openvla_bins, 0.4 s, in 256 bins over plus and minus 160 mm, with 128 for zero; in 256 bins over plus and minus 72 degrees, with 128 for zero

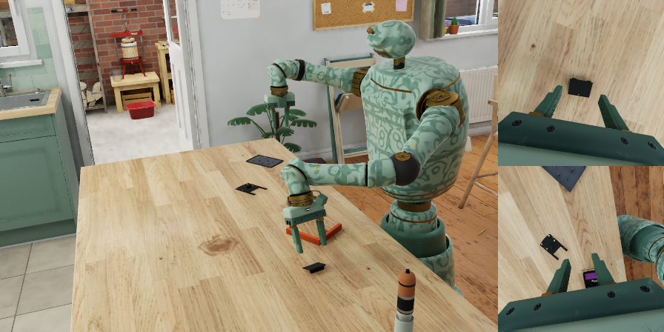R 124 -166 1920, 6 93 37, 98 -13 18, 40. L 180 227 1397, 22 97 6, -91 22 -36, 68. Base. Camera 1566, -6 -93 -37

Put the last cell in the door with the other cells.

128 128 128 128 128 128 93 129 137 131 127 126 128 157 128 128 128
